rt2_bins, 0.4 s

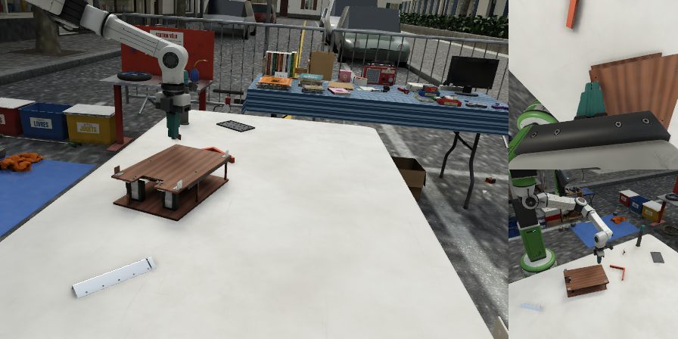R 670 360 884, 0 0 -100, 96 -27 0, 0. Base. Camera 1040 -853 1266, -8 93 -36, 99 12 7

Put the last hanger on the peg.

0 128 129 114 128 128 128 255 128 128 128
